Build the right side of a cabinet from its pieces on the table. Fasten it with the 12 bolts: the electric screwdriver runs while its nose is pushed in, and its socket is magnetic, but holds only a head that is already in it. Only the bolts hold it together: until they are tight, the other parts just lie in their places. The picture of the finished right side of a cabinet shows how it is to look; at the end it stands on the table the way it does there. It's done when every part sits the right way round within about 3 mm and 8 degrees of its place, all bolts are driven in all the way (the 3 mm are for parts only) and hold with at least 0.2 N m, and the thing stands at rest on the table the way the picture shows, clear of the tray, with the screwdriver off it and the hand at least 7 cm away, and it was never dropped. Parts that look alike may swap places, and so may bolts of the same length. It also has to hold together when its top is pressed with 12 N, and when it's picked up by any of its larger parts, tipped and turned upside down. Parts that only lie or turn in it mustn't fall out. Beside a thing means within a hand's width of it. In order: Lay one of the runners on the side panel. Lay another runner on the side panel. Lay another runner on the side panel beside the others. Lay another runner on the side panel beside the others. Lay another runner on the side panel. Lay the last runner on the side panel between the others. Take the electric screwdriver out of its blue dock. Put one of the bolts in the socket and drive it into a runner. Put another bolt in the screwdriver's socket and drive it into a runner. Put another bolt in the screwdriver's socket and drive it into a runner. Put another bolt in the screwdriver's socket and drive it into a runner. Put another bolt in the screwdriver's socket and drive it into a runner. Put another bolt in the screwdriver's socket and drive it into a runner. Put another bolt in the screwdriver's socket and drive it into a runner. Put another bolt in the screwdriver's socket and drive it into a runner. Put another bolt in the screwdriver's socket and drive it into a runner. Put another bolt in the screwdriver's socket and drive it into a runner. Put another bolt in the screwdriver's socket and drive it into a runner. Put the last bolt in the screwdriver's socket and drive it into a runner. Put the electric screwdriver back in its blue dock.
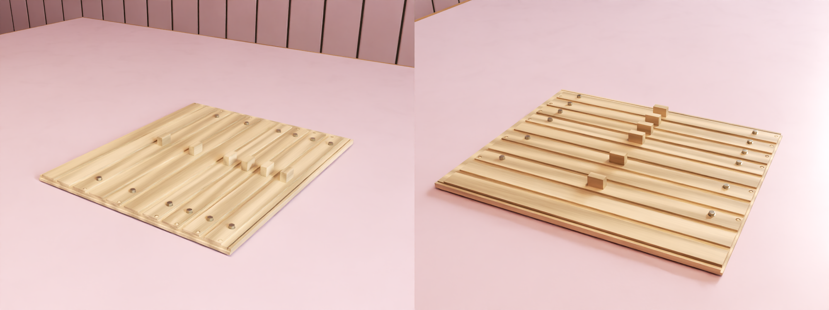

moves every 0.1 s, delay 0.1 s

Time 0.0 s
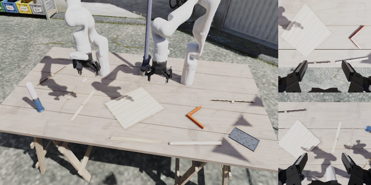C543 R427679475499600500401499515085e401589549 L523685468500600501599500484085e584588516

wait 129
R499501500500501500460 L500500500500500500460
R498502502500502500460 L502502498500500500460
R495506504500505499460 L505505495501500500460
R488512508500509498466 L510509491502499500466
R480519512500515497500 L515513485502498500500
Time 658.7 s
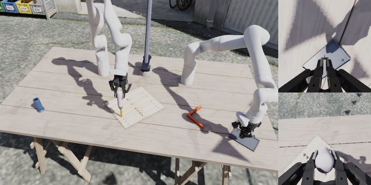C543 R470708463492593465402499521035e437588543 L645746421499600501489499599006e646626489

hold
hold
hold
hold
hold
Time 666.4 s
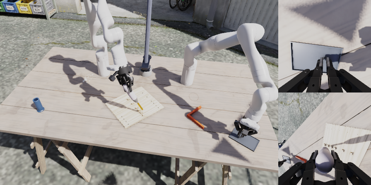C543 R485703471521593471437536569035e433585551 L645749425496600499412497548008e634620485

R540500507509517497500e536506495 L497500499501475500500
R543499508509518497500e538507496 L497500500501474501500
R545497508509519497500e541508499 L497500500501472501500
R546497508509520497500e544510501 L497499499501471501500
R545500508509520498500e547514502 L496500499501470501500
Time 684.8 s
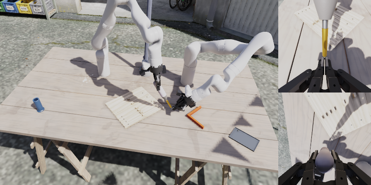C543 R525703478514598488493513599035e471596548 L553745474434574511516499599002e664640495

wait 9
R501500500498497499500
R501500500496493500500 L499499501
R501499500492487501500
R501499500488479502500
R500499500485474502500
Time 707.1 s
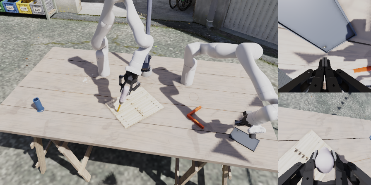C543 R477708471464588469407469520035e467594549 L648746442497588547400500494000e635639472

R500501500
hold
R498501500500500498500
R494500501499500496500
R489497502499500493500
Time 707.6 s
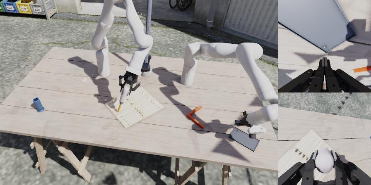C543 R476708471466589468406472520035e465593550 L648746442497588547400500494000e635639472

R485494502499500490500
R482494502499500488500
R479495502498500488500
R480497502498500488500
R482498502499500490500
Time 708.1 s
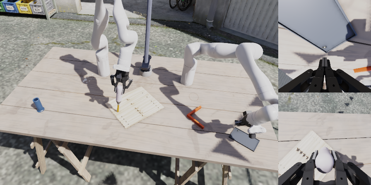C543 R466707472485593466402492520035e448586556 L648746442497588547400500494000e635639472

R486500502499500493500
R492501502499500497500
R495501501499501499500
hold
hold
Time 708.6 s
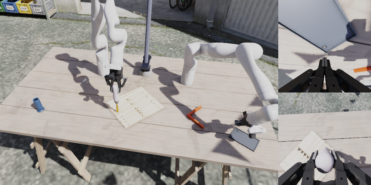C543 R462707473492593465402500521035e442584558 L648746442497588547400500494000e635639472

hold
hold
hold
R499501500
R499502500 L500501499
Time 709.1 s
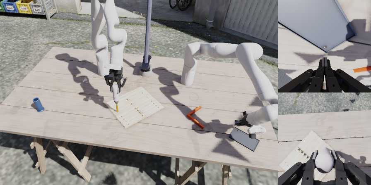C543 R462707473492593465402500521035e442584558 L648746442497588547400500494000e635639472

R500504501 L500504497
R500506501 L500508496
R500506500 L500511496
R499505500 L500511496
R499505500 L500509497
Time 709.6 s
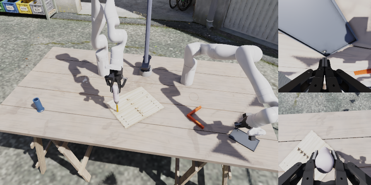C543 R462708473492593465402499521035e443584558 L648750440497588547400500494000e635642470

L500506498
R499505500 L500504496
R499506501 L500502494
L500501494
L501501493
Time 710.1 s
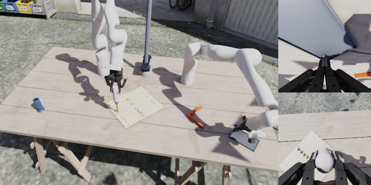C543 R462708473492593465402499521035e443584558 L648752438497588547400500494000e634645468

L501501493
R499506501500500500500 L501501493
L501501494
L500501493
L500501493
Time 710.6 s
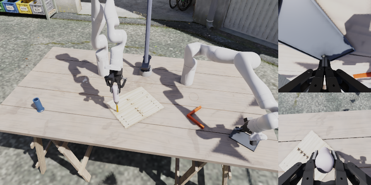C543 R462708473492593465402500521035e443584558 L648751434497588547400500494000e634649466

L501502493
R500506501 L501501493
L500500494
L500498496
L500494499
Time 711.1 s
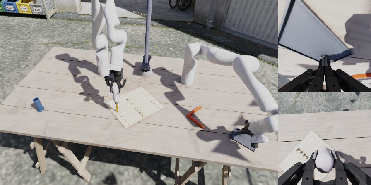C543 R462708473492593465402500521035e443584558 L649751431497588547400500494000e633653464

L500490503
L500488504
L501490504
L500493502
L500496501
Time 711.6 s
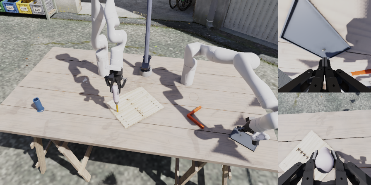C543 R462708473492593465402500521035e443584558 L649746432497589546400500494000e633648466

hold
hold
hold
hold
hold
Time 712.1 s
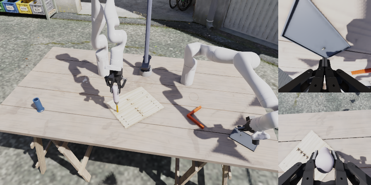C543 R462708473492593464402500521035e443584557 L649746432497588547400500494000e633648466

hold
hold
hold
hold
hold
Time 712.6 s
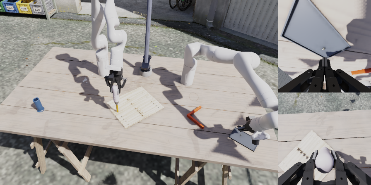C543 R462708473492593464402500521035e443584557 L649746432497588547400500494000e633648466

hold
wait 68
L500500500500500500514
R500502501 L500500500499501500509
R500499501 L501500501498502501500
R501498501500500502500 L502500501495506502500
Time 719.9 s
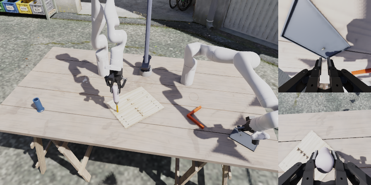C543 R462708473492593464402500521035e443584558 L649746432497589545400499496008e633647467

R504499500501500503500 L504500502492510503500
R507500499501500505500 L505499503488516504500e519465529
R509500499501500506500 L507500506485520505500e531464541
R511500499501499507500 L507500505483522504500e533466545
R513501498502500508500 L505501504483522503500
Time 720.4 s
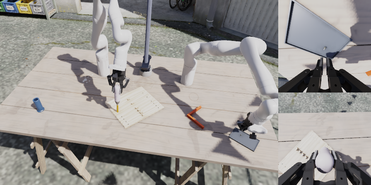C543 R466708472485593466403492521035e448586556 L651747435501597526404494526008e644632482

R515501498502500509500 L505502504485520502500
R516502498502500510500e530511490 L505503504489515501500e507480525
R514502498502500509500 L503504503493510500500
R514502498501499509500 L502503501496505500500
R513502498501500508500
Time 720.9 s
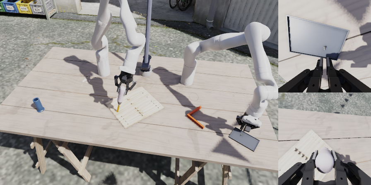C543 R474709471469590469405474520035e462591550 L653749436504600508413499550008e648623493

R512502497501500507500
R511502498500500507500
R509501498500499505500
R507500499500499504500
R505498498500500503500
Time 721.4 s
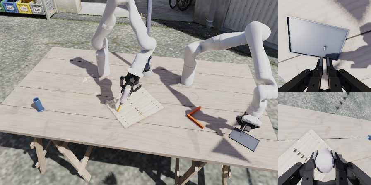C543 R479710471459586470409464519035e471597547 L653749436504600507413500549008e648623494

R504496499500500503500
R503493499
R503494500
R502495501
R502494501500501500500
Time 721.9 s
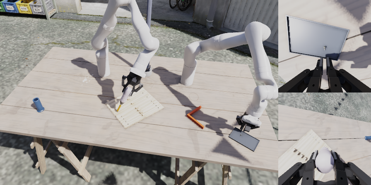C543 R480708470457585470410462519035e473598547 L653749436504600507413499549008e648623493

R503491500499502498500
R508489501498505495500
R513488503497510492500
R520490505497515488500
R527494506496520484500
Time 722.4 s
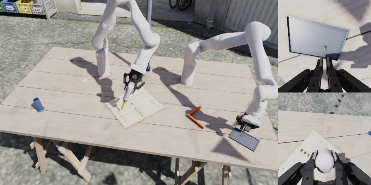C543 R486704472464589473410474534035e471596548 L653749436504600507413499549008e648623493

R532497506495524482500e501499505
R535498506496526480500
R536499506497527480500
R535498505499528480500
R536499505501528480500
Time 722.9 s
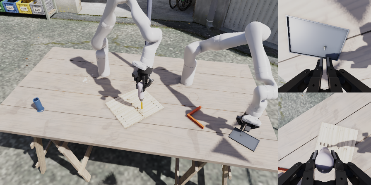C543 R503703475485597479433505574035e471595549 L653749436504600507413499549008e648623493

R536498505502528481500
R535499505503528482500
R534499505504526483500e503502500
R529499504504523485500
R523500504504518489500
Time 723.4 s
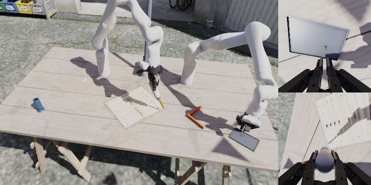C543 R521703477508599486479515597035e472596549 L653749436504600507413499549008e648623493

R516499502503513492500
R509499501502507495500
R503498500501503497500
R501498500
hold
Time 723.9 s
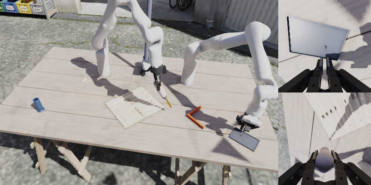C543 R525703478514598489493513599035e472597548 L653749436504600507413499549008e648623493

hold
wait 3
R500499500500500499500
hold
hold
hold
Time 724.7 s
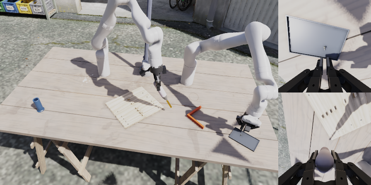C543 R525703478515598489493513599035e472597548 L653749436504600507413499549008e648623493

L499501499
L499502497500501500500
L496504493500503500500
L494505490500503500500
L494506490500503500500
L497506494
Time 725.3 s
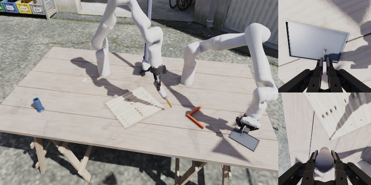C543 R525703478515598489493513599035e472597548 L651751433504600507415499552008e647625490

L499506498
L499505499
L500504500
L500503500
hold
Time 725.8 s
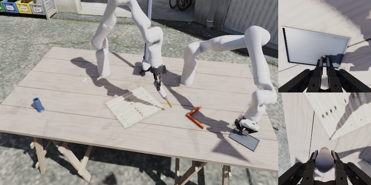C543 R525703478515598489493513599035e472597548 L651753432504600507415499553008e647627489

hold
hold
hold
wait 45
L500502500500500500495
hold
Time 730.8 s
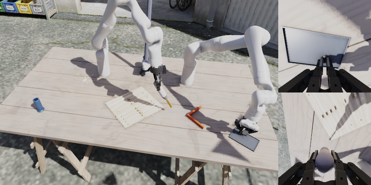C543 R525703478515598489493513599035e472597548 L651753432504600507415499553008e647627489

hold
L500502501
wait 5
L500501501
L499499501
L499494501
L500488500
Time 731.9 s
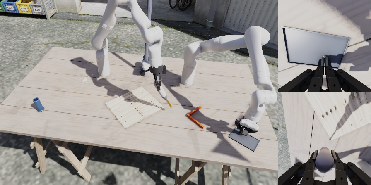C543 R525703478515598489493513599035e472597548 L651752432504600507415499553002e647626489

L501484499
L501486500
L500490501
L501493500
hold
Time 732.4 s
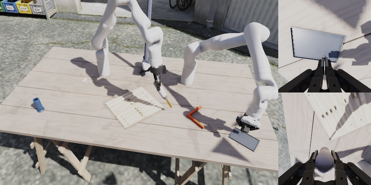C543 R525703478515598489493513599035e472597548 L651746432504600507415500553002e646623492

hold
hold
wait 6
L499500501
L497499501500501501500
L492498503500503502500
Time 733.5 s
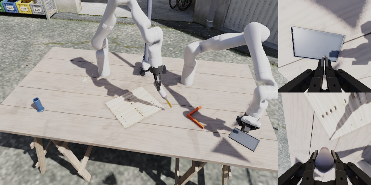C543 R525703478515598489493513599035e472597548 L650746432503600507416499554002e646623492

L485497507500506504500
L475497512500509507500
L465496515500512509500
L458495518500514511500
L452494520500516513500e511497515
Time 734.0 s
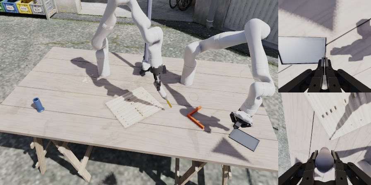C543 R525703478515598489493513599035e472597548 L636744438492599507427489568002e648620497

L450493522499517514500
L450493522498517514500
L451493522497517514500
L451494521496517514500e517507512
L450495522496516514500
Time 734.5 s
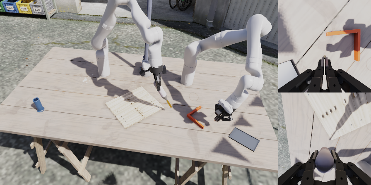C543 R525703478515598489493513599035e472597548 L610740450471595509456479587002e654620504

L450497523495516514500
L449498524494516515500
L448500523494516515500
L449501522493515514500
L450501520492515514500
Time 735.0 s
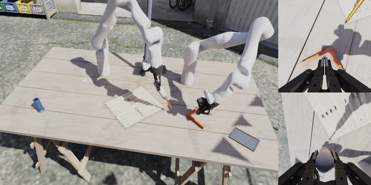C543 R525703478515598489493513599035e472597548 L583740462451587510489482598002e662627506

L452503520492514514500
L456508519492512513500
L460513518492510512500
L467515514493508509500
L474514510495506507500
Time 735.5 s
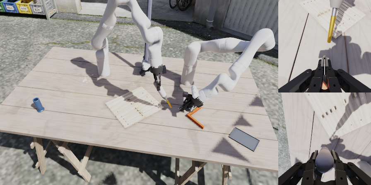C543 R525703478515598489493513599035e472597548 L561744471436576511512496599002e668641500

L483511506497504504500
L490507505498502502500
L495503502
L498500501
hold
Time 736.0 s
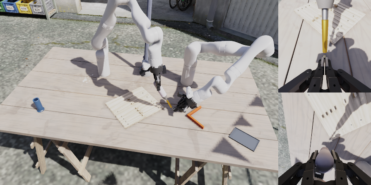C543 R525703478515598489493513599035e472597548 L555747473433574511516500599002e667646496

hold
hold
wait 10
L498500501
L495499501
L494498502
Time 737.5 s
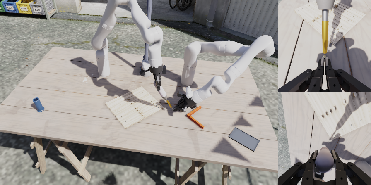C543 R525703478515598489493513599035e472597548 L555747474433574511516500599002e667645495

L495498501
L497497501
L498497500
L500496500
L501496499
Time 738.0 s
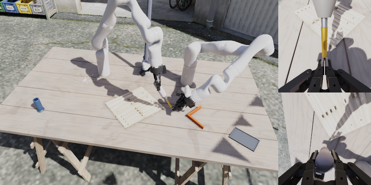C543 R525703478515598489493513599035e472597548 L553746474433574511516500599002e666644495

L501497499
L500497500
L500497500
L499498500
L499499500
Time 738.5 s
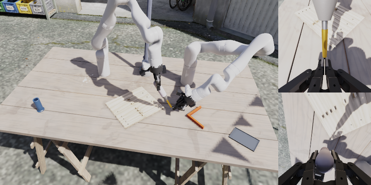C543 R525703478515598489493513599035e472596548 L553744474434574511516500599002e666642496

hold
hold
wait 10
R501500501497497500500
R501500501495492500500
R501500500490484501500
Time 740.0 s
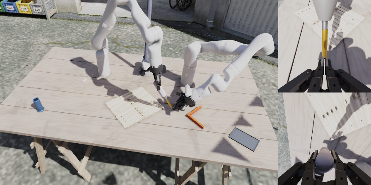C543 R525703478515598486487516598035e471596549 L553744474434574511516500599002e665642496

R500499499487477502500
R501499499484472502500
R501499499483470502500
R501499500482469502500
R502498500482469503500
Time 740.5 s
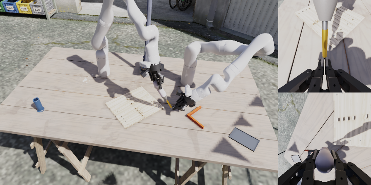C543 R525703478522592467443539572035e463590555 L553744474434574511516500599002e665643496

R501499500483470502500
R501499500483471502500e477494497
R500500500483471502500e473495489
R501499500483471502500
R501499500490482501500
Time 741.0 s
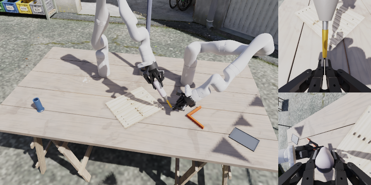C543 R526702478539581456415550517035e451587553 L553744474434574511516500599002e665642496

R501499500499497500500e494500494
hold
R500500500502503499500
hold
R501500500
